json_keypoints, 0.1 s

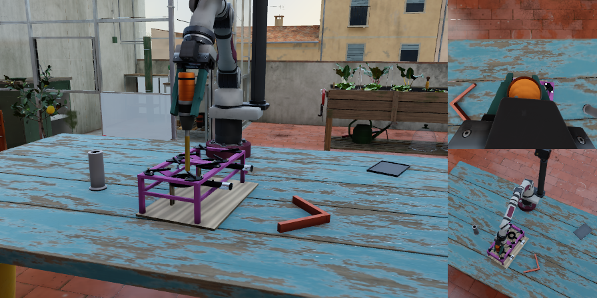R 617 63 255, 43 -5 -90, -11 -99 0, 34. Camera 1343 339 364, -94 -25 -24, -26 97 1
{"arm": {"points": [565.1, 69.2, 363.1, 620.3, 90.0, 255.1, 614.3, 35.9, 255.4]}}

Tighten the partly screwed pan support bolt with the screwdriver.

{"arm": {"points": [552.7, 86.5, 360.2, 605.8, 90.2, 252.2, 603.6, 70.2, 252.3]}}
